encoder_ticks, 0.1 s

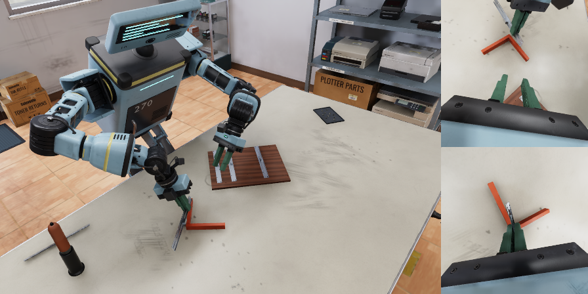R joints 134 49 -121 101 89 -50 -71, 578 -250 72, 28 19 -94, 79 52 34, 3. L joints 97 11 -60 78 81 -76 141, 568 -69 133, 0 -61 -80, -99 10 -7, 30. Torso joints 362. Base. Camera 1196 -687 851, -57 57 -59, 73 68 -5
3577,2601,673,3199,3058,1482,1242,3,3153,2173,1367,2940,2972,1179,3648,30,362,0,0,2048

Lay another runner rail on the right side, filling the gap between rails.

3544,2634,713,3255,3077,1557,1066,0,3135,2163,1373,2929,2970,1204,3654,30,362,0,0,2048
